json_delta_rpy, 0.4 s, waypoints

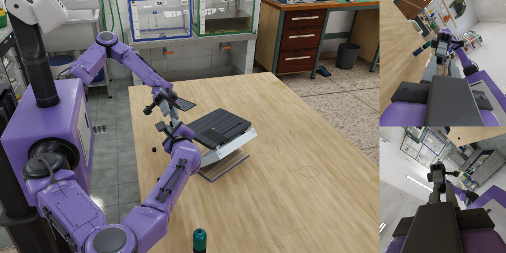R 410 -17 289, -1 99 -10, -67 -8 -73, 18. L 411 33 300, 0 -100 0, -71 0 71, 30. Base. Camera 292 -844 827, 17 82 -55, 98 -22 -1

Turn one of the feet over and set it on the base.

{"right": {"position": {"x": -0.5, "y": 4.8, "z": 11.7}, "rotation": {"roll": 5.7, "pitch": 2.7, "yaw": -0.4}, "grip": 0.13}, "left": {"position": {"x": 0.0, "y": 0.1, "z": 0.0}}}
